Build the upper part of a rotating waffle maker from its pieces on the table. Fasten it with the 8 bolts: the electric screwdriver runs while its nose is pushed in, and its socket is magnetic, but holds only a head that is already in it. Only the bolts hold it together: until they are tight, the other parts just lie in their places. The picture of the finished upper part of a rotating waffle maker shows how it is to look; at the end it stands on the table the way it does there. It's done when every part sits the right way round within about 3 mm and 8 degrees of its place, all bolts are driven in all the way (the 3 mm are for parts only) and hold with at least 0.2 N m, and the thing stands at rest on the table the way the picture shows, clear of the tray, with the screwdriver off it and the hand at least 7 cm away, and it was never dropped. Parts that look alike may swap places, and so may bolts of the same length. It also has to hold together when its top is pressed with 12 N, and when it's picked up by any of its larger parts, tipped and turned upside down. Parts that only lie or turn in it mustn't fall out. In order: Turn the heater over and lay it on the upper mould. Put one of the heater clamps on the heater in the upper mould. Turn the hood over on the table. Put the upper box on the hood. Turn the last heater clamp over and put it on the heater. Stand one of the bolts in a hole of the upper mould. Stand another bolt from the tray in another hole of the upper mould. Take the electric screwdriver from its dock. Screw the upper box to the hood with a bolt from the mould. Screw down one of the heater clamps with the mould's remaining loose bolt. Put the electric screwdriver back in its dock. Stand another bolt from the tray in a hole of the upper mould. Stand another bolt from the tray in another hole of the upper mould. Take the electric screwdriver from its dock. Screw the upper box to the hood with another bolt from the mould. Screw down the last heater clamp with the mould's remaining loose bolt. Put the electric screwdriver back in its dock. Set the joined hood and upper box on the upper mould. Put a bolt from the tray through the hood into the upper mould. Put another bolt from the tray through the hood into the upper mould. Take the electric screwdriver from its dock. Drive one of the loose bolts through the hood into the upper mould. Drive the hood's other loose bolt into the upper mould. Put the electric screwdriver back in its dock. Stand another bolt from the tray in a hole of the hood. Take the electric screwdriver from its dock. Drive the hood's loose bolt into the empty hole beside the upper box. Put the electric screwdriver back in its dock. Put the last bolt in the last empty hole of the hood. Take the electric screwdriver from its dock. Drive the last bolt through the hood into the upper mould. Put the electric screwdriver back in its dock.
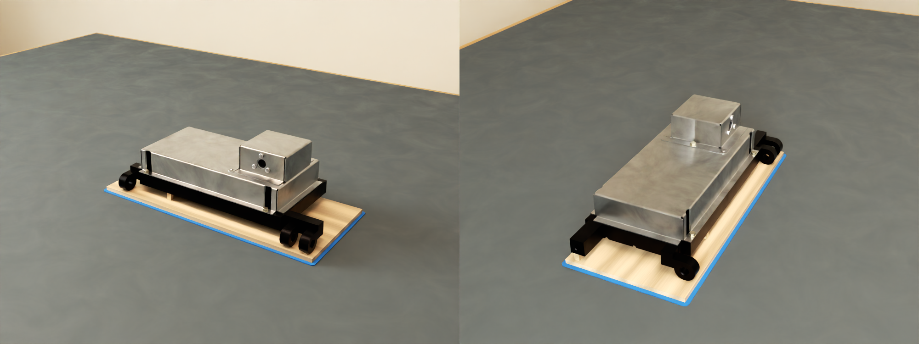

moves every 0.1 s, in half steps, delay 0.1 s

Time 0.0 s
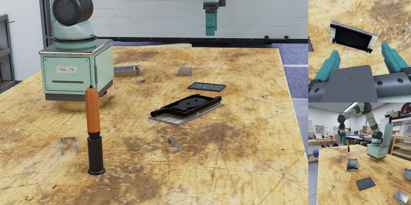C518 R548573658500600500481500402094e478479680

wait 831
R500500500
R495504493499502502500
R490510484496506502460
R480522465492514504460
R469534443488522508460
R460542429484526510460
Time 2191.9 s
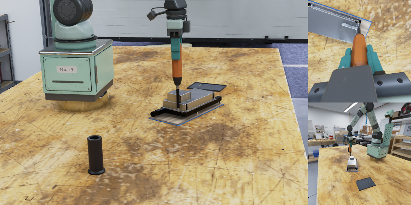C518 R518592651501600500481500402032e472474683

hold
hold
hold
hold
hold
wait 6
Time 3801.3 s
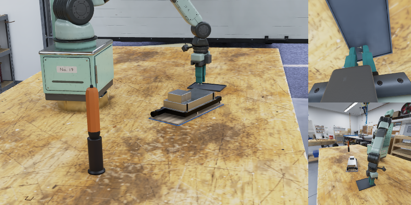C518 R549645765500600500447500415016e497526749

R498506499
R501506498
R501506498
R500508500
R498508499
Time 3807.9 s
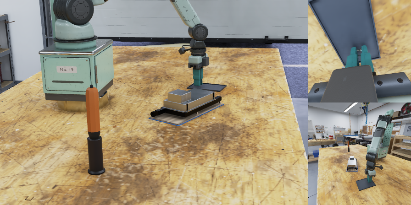C518 R546646758500600500448500414011e498523746

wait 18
R500502500
R500504500
R500506500
hold
R500504500
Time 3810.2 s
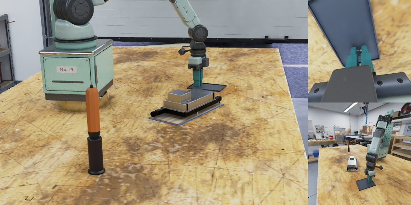C518 R546647758500600500448500414011e498523746

R501504498
R500506500
hold
R500500500
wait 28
R500500500500500500506
hold
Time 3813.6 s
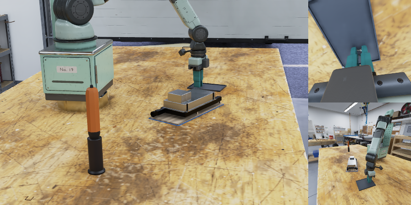C518 R546647758500600500448500414011e498524746

hold
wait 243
R500498500
R500494500
R500488500503494500500
R500484500507486495500
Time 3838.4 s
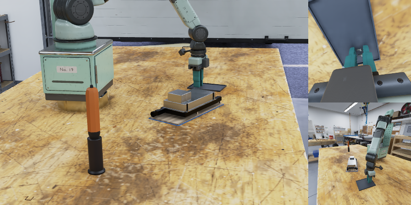C518 R546647758500600500449500414017e498523745

R501482498511480493500
R500486500512474492500
R500488500515468489497
R499490502516466487500
R499488502514466486500
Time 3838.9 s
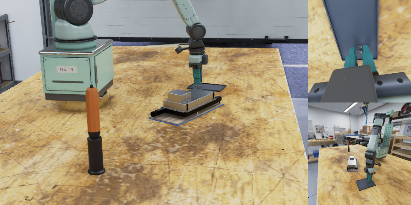C518 R546643757507599511470512405014e501515734

R499488502514466486500
R499488502513468485500
R500488500513468485500
R499490502512468482500
R500490500511468480503
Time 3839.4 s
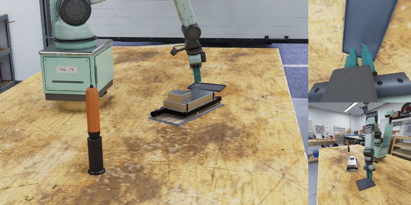C518 R546640758517595527505527404014e506512717

R499492502511468480500
R499490502511468480500
R500490500509470479497
R500490500509470476500
R497490500509470476500
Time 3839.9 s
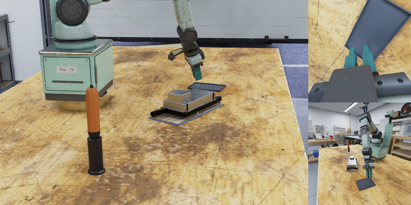C518 R546637758524589539535530411017e509514701

R496490502509472476500
R499490502508472475500
R499490502509472474500
R499488502507472472500
R499490502506474474500
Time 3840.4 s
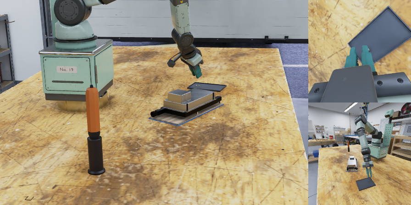C518 R545634758532579553562525426014e511518688

R497492503506474471503
R496494502506476471500
R495494503506478471500
R497494503504480473497
R499498504503484477500
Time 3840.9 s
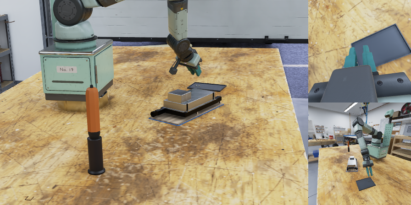C518 R545632759539566564583506444017e512523681

R499502502503488484500
R499504502500494490500
hold
hold
hold
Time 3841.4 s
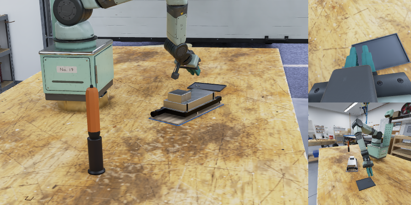C518 R544633760540562567586500449014e512525680

hold
hold
R500500500500500500503
hold
hold
R500500500500500500497
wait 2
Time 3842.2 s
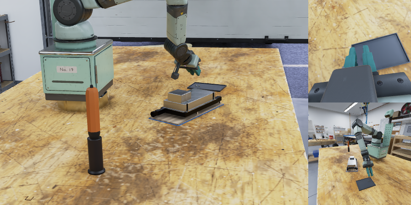C518 R544633760540562567586500449016e512525680

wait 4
R500500500500500500503
hold
hold
R500500500500500500497
hold
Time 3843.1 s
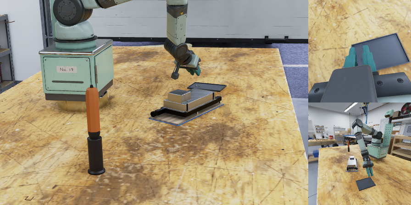C518 R544633760540562567586500449017e512525680

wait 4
R500500500500500500503
hold
hold
R500500500500500500497
hold
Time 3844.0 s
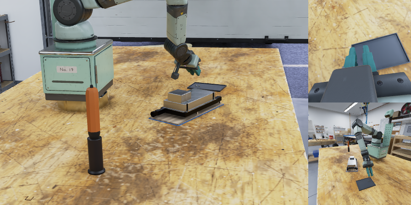C518 R544633760540562567586500449017e512525680

hold
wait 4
R500500500500500500503
hold
hold
R500500500500500500497
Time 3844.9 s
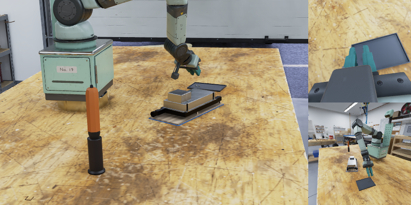C518 R544633760540562567586500449017e512525680

hold
hold
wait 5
R500500500500500500503
hold
hold
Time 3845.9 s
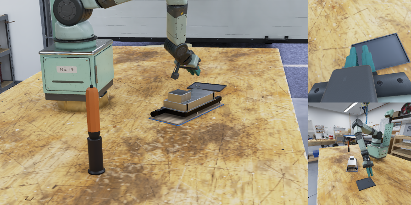C518 R544633760540562567586500449017e512525680

R500500500500500500497
hold
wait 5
R500500500500500500503
hold
hold
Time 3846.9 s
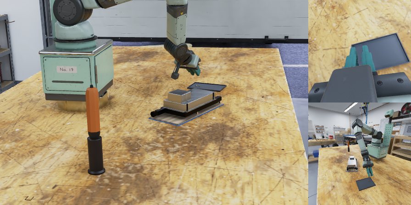C518 R544633760540562567586500449014e512525680

R500500500500500500497
hold
hold
R500500500500500500497
hold
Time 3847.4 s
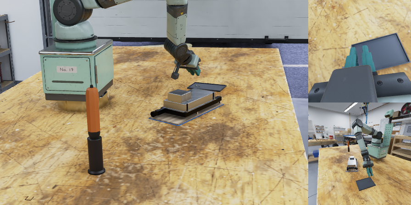C518 R544633760540562567586500449011e512525680

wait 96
R500498500
R501494498500500503500
R501492498498504509500
R501492498497510516500
R501494498498516522500
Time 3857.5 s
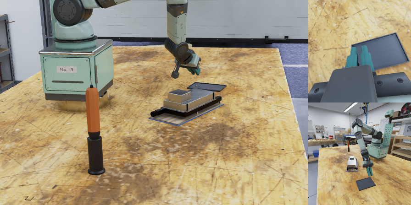C518 R544631760539565566585503447011e511523681

R501500496497520526500
R501504496496524530500
R503506497496524530500
R504508495494526529500
R503508497493526528500
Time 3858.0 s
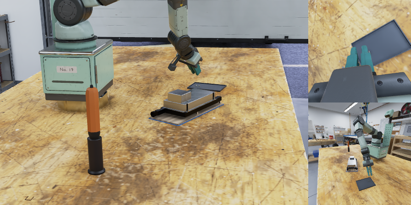C518 R545632758533576555567522429011e510518686

R501508498493528528500
R501508496493528528500
R501508496491528526500
R501510498492528525500
R501508498491530524505
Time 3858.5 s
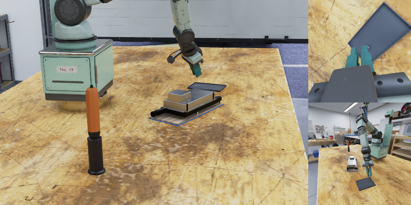C518 R545634758526586544544530415011e509513698

R501508498491532524500
R501508498489532522500
R501510498489532522500
R502508501488532521500
R501508498488530518500
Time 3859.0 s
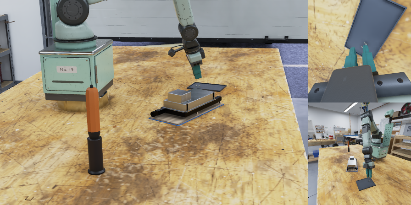C518 R546637757518594530511529405016e505510715

R500508500488532518500
R500510497487532515500
R500510500487534515500
R501510498486534514500
R500508500486532514500
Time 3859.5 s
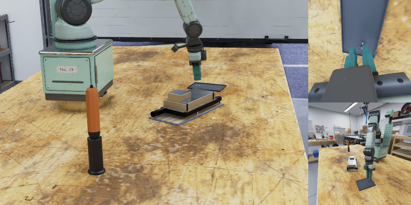C518 R546639757509598516478517404016e500512732

R500508500484532513500
R500512500485532511500
R500518500487526510500
R501522498491518505500
R500520500495510503500
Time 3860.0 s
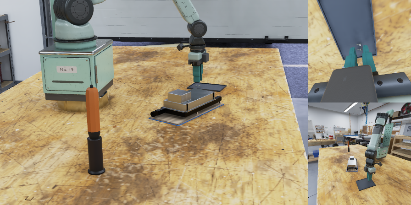C518 R546643757501600501451501413016e497520744

R498514499
R500506500500502500500
hold
hold
hold
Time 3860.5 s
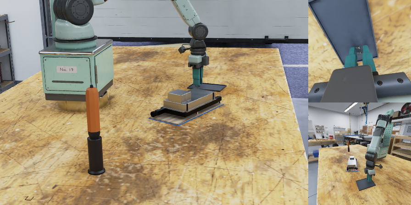C518 R546645757500600500449500414016e498521745

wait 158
R502502501
R503504503497500500500
R502504504
hold
hold
R500500500
